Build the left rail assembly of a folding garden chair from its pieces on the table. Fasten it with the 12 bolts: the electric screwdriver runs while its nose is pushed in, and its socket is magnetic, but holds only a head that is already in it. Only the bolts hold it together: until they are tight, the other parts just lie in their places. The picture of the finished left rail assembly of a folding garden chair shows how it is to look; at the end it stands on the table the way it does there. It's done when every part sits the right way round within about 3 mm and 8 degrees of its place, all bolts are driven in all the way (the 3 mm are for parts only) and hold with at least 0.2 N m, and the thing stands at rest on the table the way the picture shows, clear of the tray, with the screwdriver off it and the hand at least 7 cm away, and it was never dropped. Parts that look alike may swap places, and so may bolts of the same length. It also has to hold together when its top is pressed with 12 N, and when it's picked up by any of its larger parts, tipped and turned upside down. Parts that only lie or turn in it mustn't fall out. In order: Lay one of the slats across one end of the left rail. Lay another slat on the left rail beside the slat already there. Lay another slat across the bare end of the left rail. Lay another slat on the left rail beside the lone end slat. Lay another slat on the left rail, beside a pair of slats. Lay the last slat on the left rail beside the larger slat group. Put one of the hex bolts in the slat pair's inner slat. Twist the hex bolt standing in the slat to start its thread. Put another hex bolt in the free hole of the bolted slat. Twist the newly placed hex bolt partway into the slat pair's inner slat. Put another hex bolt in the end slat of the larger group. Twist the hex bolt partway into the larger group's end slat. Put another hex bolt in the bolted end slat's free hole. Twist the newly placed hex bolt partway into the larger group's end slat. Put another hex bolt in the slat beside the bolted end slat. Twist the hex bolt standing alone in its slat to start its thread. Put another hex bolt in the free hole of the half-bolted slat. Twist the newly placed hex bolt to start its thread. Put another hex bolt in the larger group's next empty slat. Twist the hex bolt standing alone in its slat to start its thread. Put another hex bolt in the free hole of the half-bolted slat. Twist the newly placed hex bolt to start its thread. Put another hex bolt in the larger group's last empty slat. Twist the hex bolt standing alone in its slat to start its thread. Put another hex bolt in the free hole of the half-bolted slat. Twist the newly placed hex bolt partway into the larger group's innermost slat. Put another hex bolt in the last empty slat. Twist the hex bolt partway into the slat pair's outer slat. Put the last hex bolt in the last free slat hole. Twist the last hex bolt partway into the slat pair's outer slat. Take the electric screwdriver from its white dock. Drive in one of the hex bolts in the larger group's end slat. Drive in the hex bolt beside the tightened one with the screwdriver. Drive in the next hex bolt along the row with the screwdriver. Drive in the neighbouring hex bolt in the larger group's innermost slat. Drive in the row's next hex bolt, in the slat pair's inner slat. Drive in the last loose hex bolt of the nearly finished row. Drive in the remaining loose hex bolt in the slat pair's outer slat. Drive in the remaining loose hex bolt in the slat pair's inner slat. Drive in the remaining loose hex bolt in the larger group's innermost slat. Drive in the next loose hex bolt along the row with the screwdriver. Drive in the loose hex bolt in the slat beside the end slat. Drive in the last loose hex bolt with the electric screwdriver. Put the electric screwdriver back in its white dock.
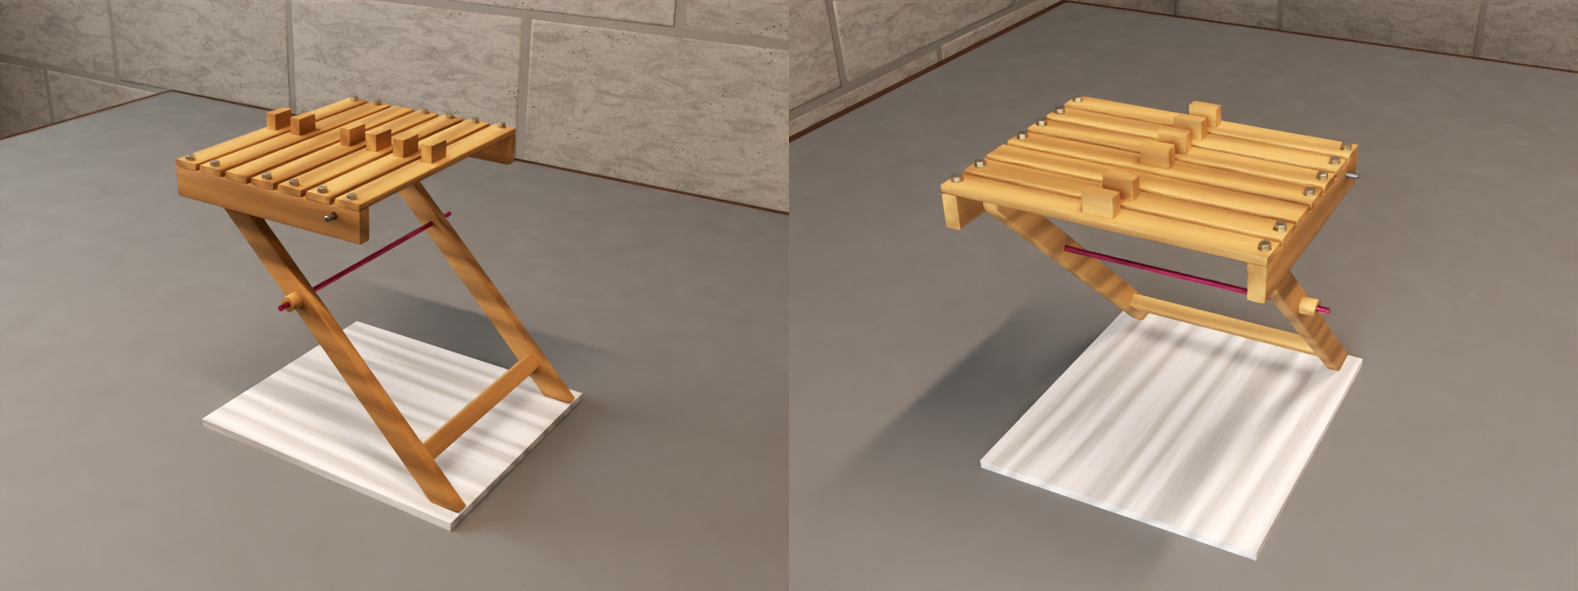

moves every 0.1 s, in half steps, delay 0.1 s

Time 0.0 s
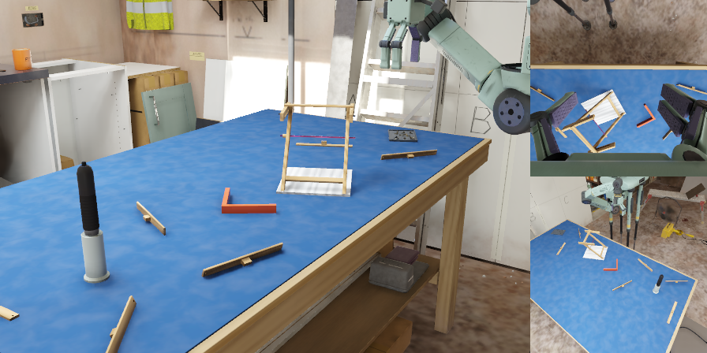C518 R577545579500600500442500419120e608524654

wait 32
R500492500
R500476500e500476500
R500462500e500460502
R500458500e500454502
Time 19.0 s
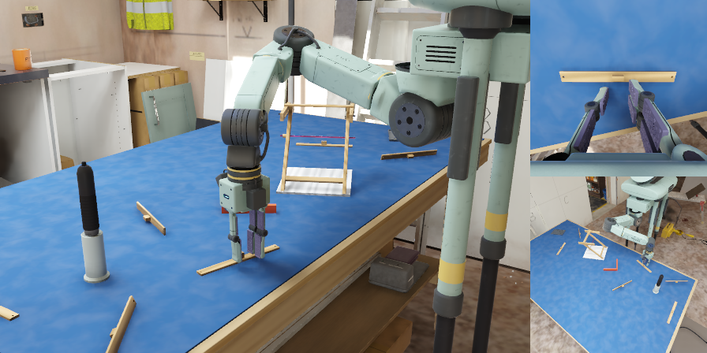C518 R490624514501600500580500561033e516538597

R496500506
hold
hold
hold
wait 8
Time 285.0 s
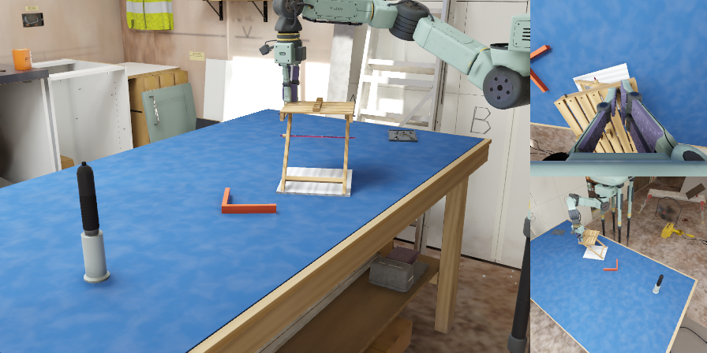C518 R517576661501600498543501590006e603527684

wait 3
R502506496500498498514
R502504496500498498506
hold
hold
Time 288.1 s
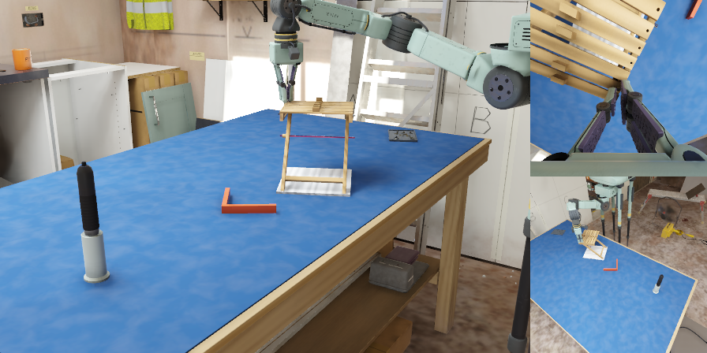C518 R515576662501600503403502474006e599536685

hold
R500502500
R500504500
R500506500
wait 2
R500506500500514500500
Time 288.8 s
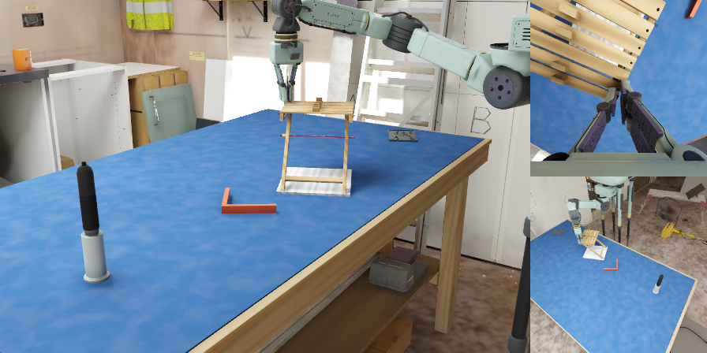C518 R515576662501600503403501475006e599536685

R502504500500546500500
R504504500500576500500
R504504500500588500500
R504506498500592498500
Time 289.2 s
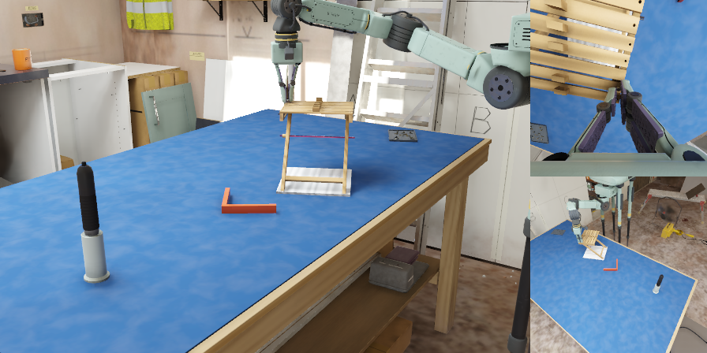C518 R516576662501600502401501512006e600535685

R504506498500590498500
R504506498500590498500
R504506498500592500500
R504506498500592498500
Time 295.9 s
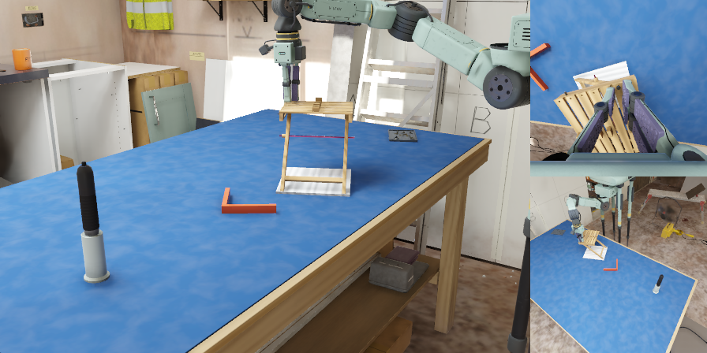C518 R517576660503600498542501591012e602528683

hold
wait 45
R500496500
R504488502
R508480504
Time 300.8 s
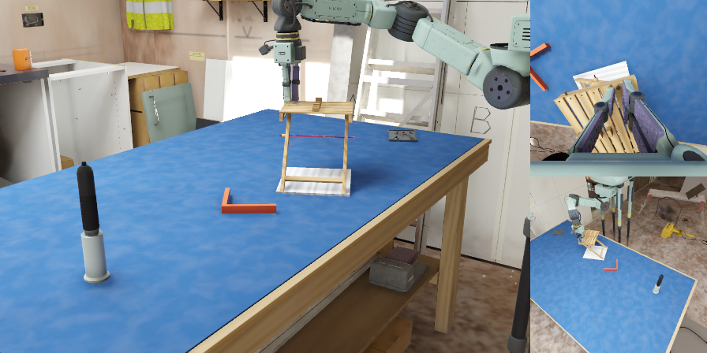C518 R517575660503600498542501591012e602527683

R518478516500502500503
R532480530502502500503
R550486550502504500503e548502536
R564492564500504500496
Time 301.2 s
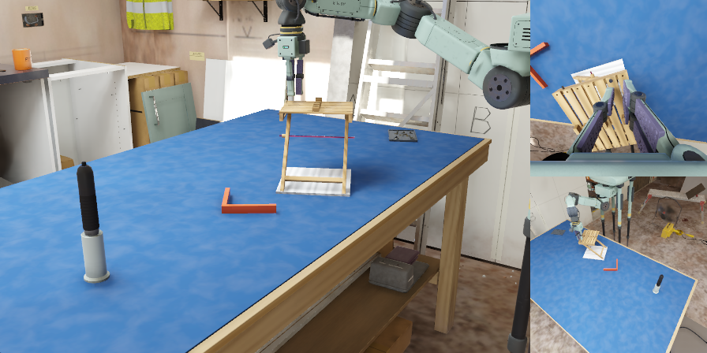C518 R521572664503600499543500590016e606525685

R572502574500504498500
R576508578500504498500
R574516576500504500500
R568522570500504500500
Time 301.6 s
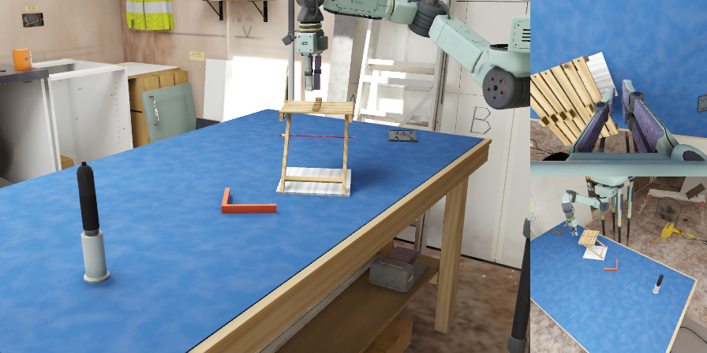C518 R537572680502600499546500589012e626526697

R570532570
R570540568500502498500
R570546570500504500500e574530530
R568546570500504500500
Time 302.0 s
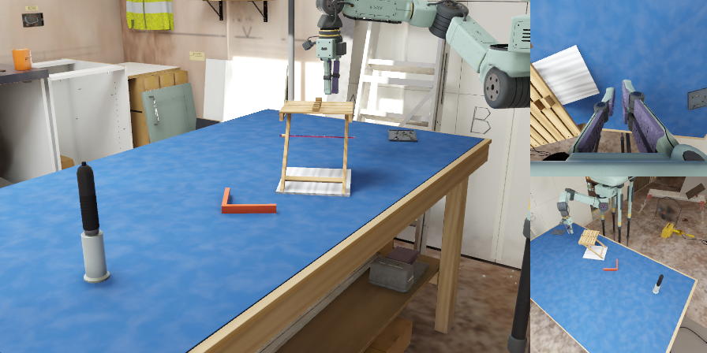C518 R550578693502600499548500588012e638529702

R564544568500504500500
R566546566500504500500
R568546570500504500500
R568542574500504500500
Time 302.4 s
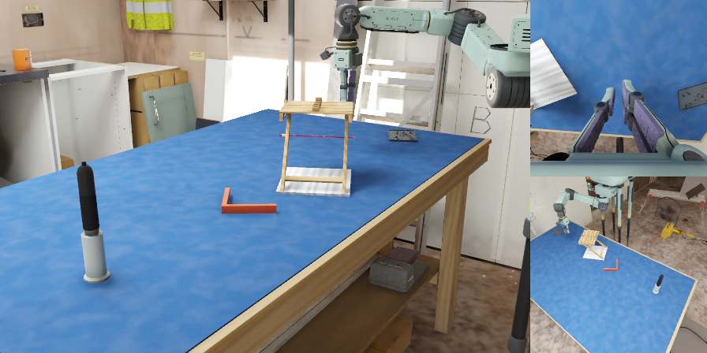C518 R567589709501600499551500586012e657537707

R566540574502504500500
R566540570502504498500
R570544572502504498500
R568544570500504500500
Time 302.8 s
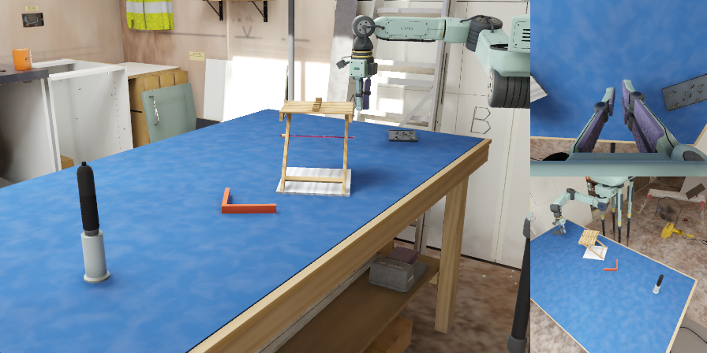C518 R579596722502600499553500585012e667540707

R568544568
R568542568500504500500
R566544568502504500500
R566548572502504500500
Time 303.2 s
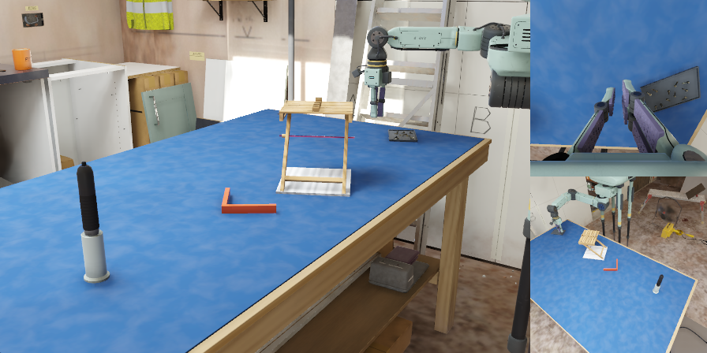C518 R594606737501600499555500583012e678546706

R570548576502504500500
R568544570502504500500
R566540564502504500500
R556536556
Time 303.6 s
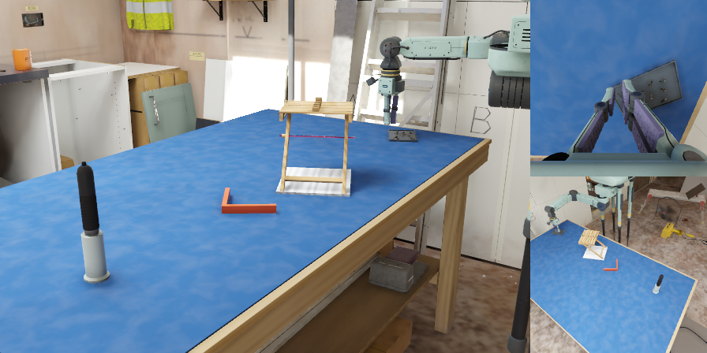C518 R610617754501600499558500582012e686553705

R544528546500502500500
R532520534
R518510518502502500500
hold
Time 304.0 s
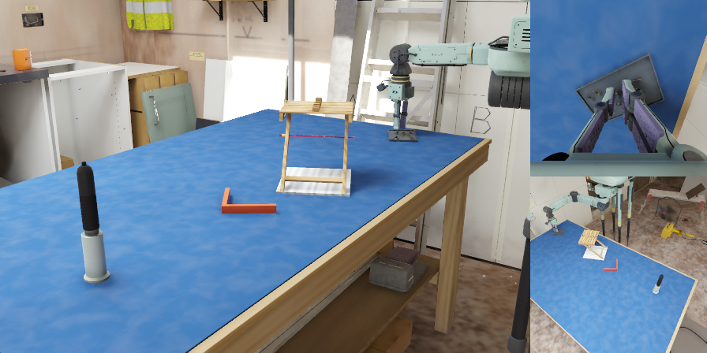C518 R618622762501600499559501581012e687556705

hold
R500500500
hold
hold
hold
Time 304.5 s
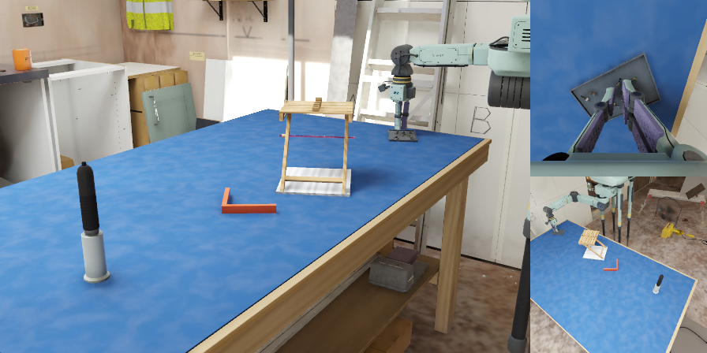C518 R619622763501600500559500581012e688556705

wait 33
R498500502
R496504504
R492510506500500502500
R490514508
R490516508500498502500
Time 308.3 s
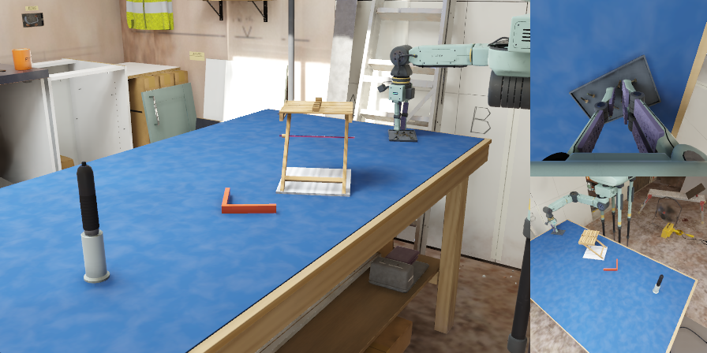C518 R618624764500600500559500580012e686557705

R492516506
R496516502500500500500
R500512500
R500508500
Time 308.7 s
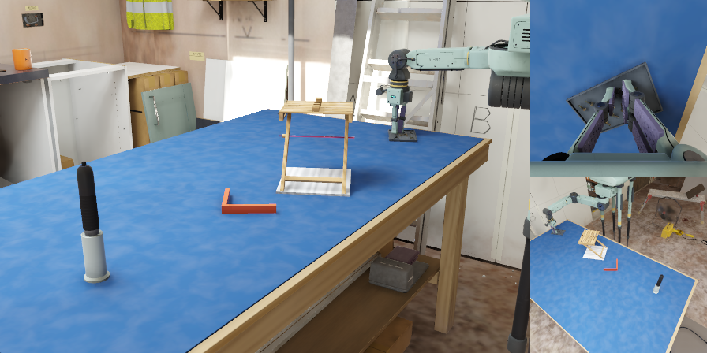C518 R617627765500600500559500581012e685559706

R500504500
hold
R500502500
R500502500500500500488
hold
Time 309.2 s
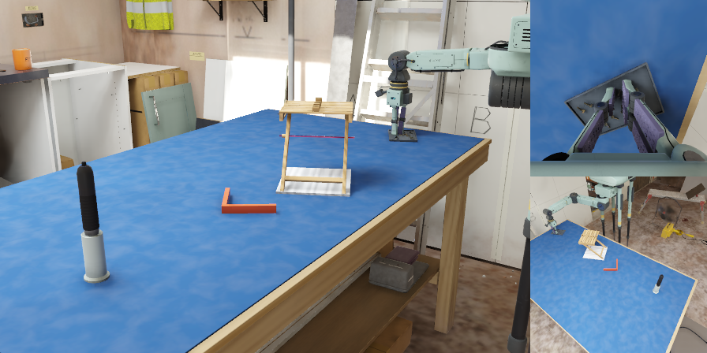C518 R617627765500600500559500581011e685559706

hold
R500502500
hold
hold
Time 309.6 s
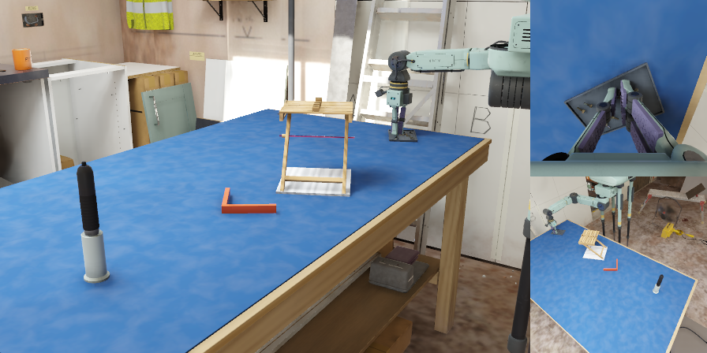C518 R617628765500600500559500581006e685559706

hold
R500504500
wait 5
Re498482500
hold
hold
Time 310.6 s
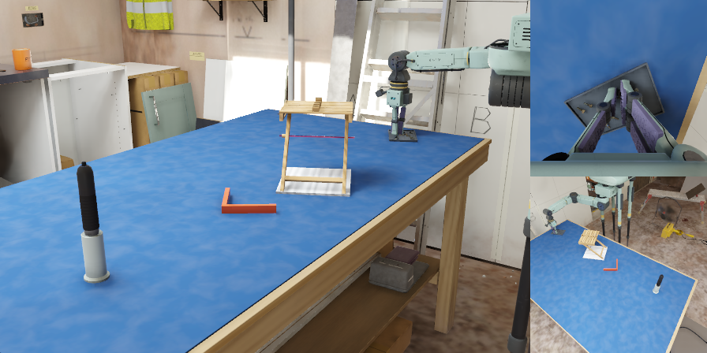C518 R617628765500600500559500581006e685556706

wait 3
R500502500
R500498500
R500492498
R500484498
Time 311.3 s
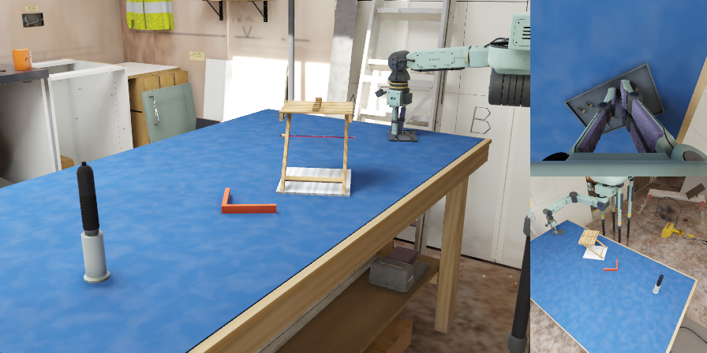C518 R617627764500600500559500581006e685556706

R492476492500498500500
R482470480
R468464464498496500500
R458458450498494500500
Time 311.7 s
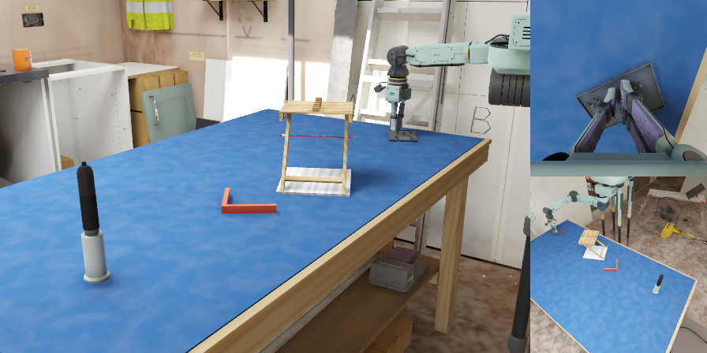C518 R613621760500600500558500582006e685553706

R450456440500492500500
R442456430500490500500
R440456428498490500500
R442456428498492500500
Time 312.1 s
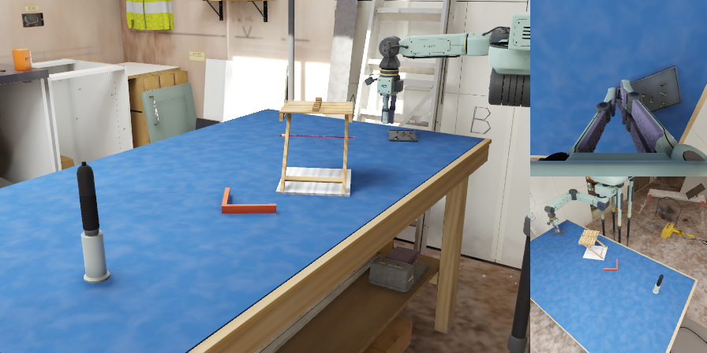C518 R602612747500600500552500585006e682547706

R442458426498492500500
R444460426498492500500
R440458424498490500500
R442456430500492500500
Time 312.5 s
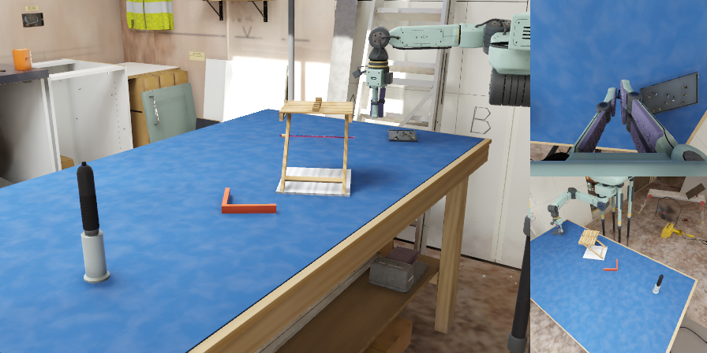C518 R591604733500600499548501588006e678542706

R440454428500492500500
R442454428500492500500
R444458428498490500500
R442460430498490500500
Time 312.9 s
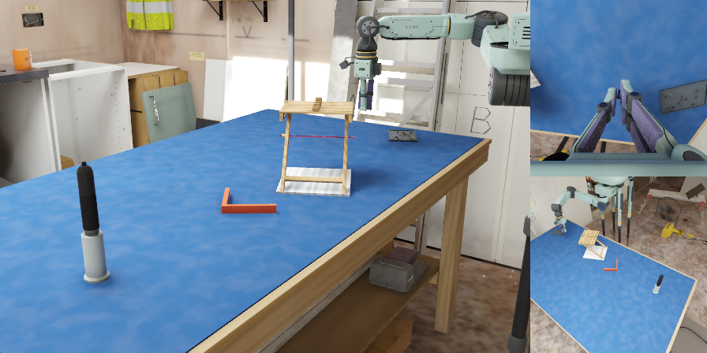C518 R577593716500600500541500591006e666535706

R442460430498492500500
R440454428500492500500
R438450426500492500500
R438450430500492500500e434486488
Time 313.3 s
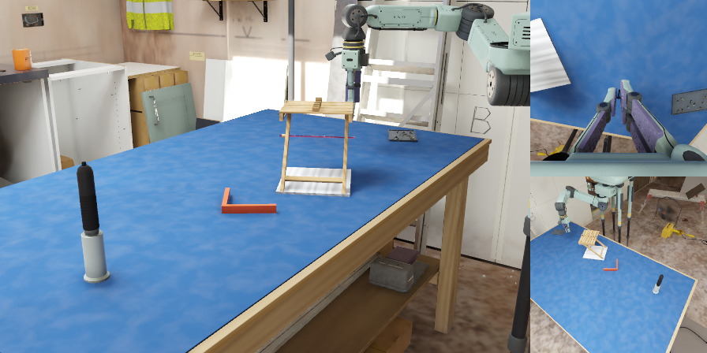C518 R566585703501600500536500593006e657531705

R438452430500492502500e428508494
R438456428498490500500
R436462424498490500500
R438472424500492500500
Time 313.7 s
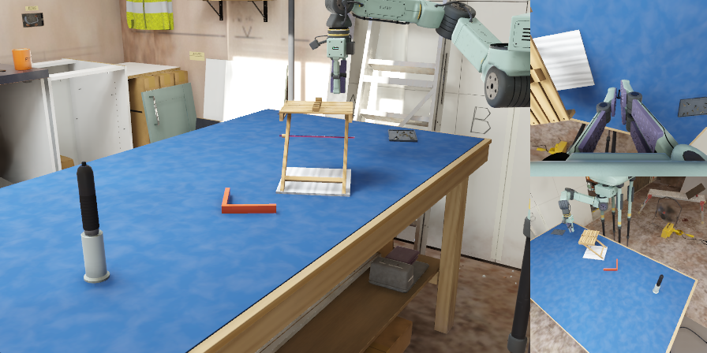C518 R552575688501600499530501595006e642529703

R438480424500492502500
R436484424500490502500
R434488422500490500500
R434496422500490500500
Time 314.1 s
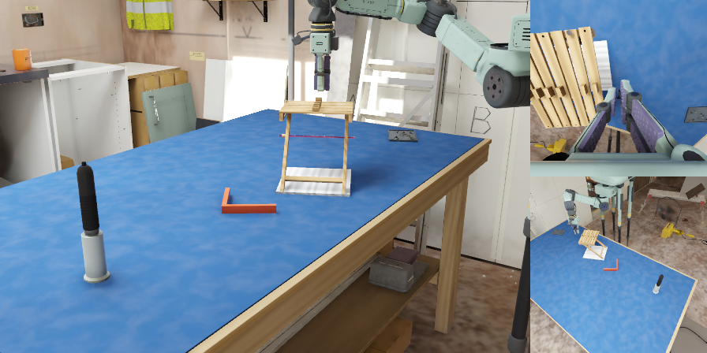C518 R537570669501600499522501597006e621526695

R440500428500492502500
R450500438500494502500
R464498454500494502500
R476498470
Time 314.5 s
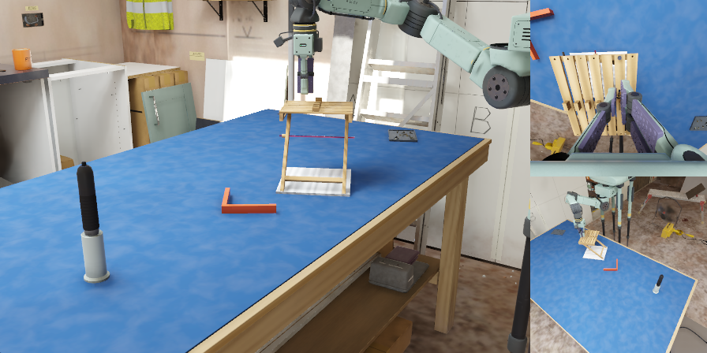C518 R527570657501600499518501598006e611526689

R486498484
hold
hold
hold
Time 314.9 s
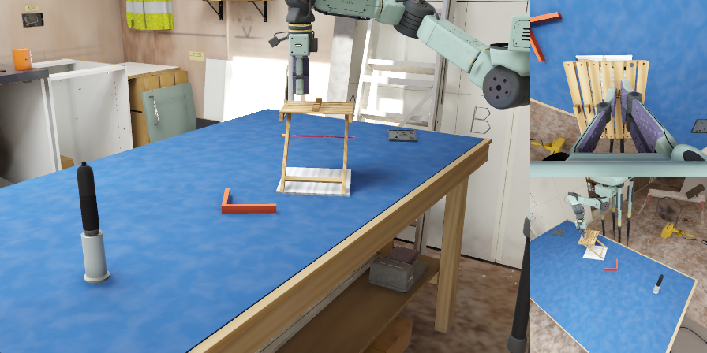C518 R524570654500600499517501599006e607526686

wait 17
R500504502500496500500
R498508504500494500500
R498512506500490500500
R500514508500484500500
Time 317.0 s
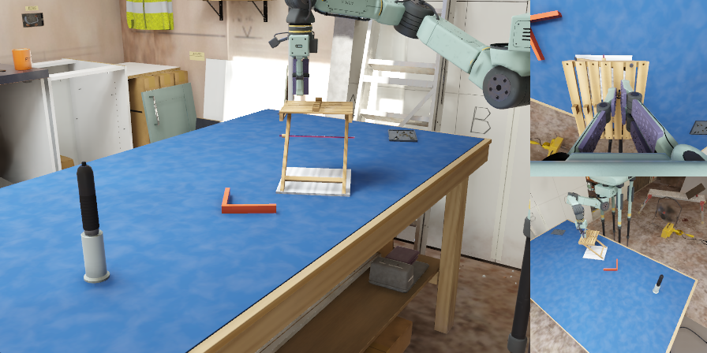C518 R524571655500600499514501599006e607527686

R502518510500484500500
R502520508500486500500
R500518506
R500514504
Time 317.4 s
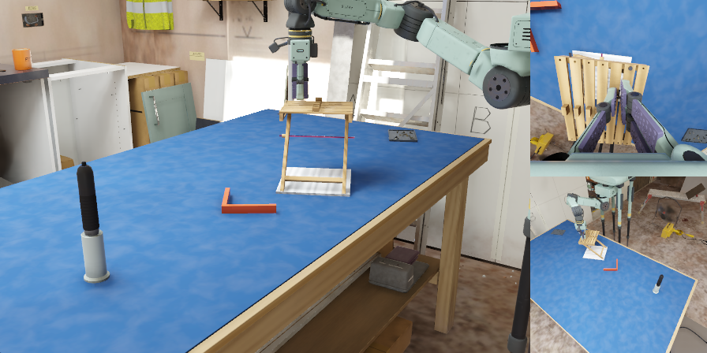C518 R524574656500600499504501600006e607529688

R500508502
hold
R500502500
R498502500500498500515
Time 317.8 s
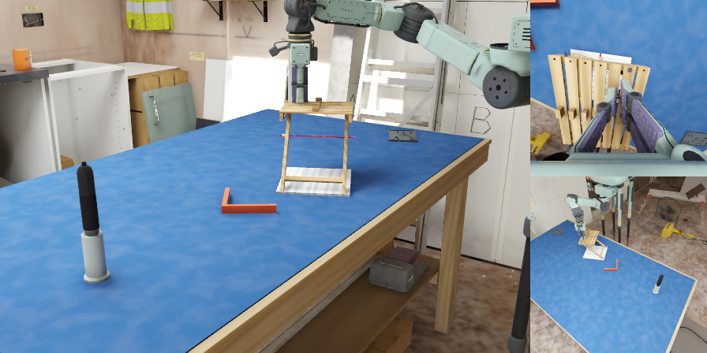C518 R524576657500600499503501600006e607529688

R498502500500498500506
R500500500
hold
hold
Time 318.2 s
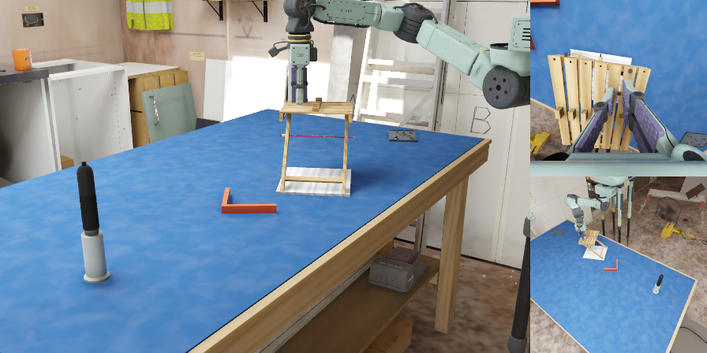C518 R524577657500600499502501600012e607530688

hold
hold
hold
hold
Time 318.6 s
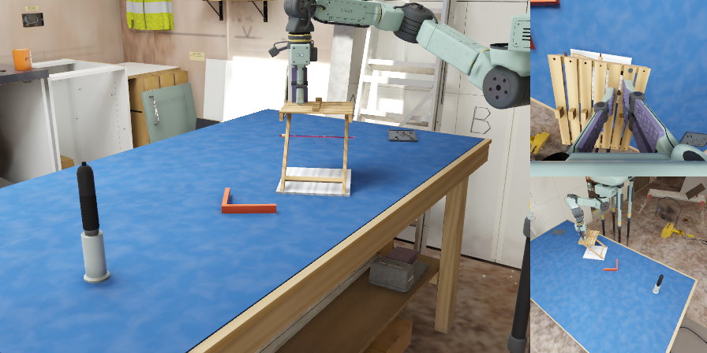C518 R524577657500600499502501600013e607530688

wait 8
R500498498
R502496498
R502492500
R500490502500496500500
R500490502500484500500
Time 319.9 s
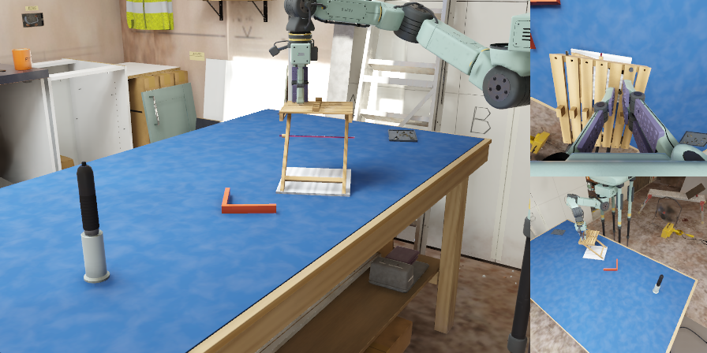C518 R524575657500600499502501600012e607529688

R500492500500472500500
R502494502500456500500
R504498504500442500500
R504500504500432500500
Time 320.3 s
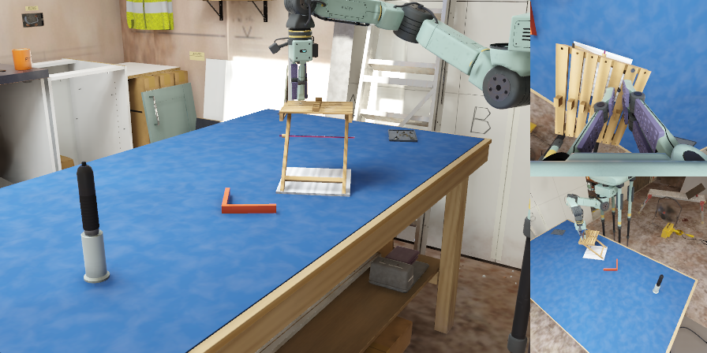C518 R525574657500600499476501597012e607530689

R500500504502426500500
R500500504502422500500
R502502504500424500500
R502502504500422500500
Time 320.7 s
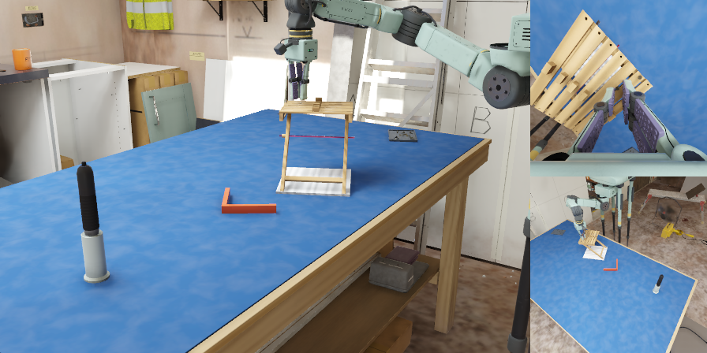C518 R525574658501600500435500576012e607533689

R502502504500428500500
R502502502502436500500
R500500502502450500500
R500498502500464500500
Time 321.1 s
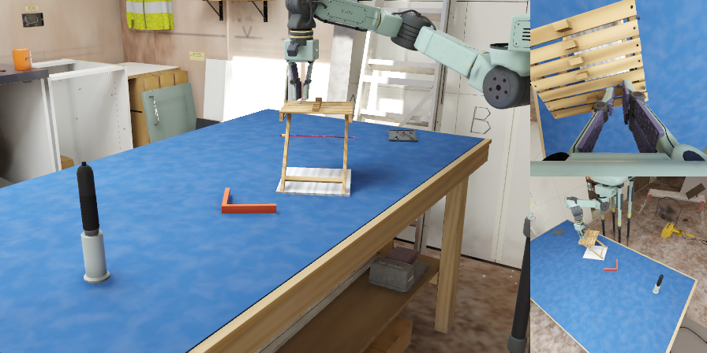C518 R525574658500600501404500529012e606536690

R500498502500478500500
R502500500
hold
R500500500
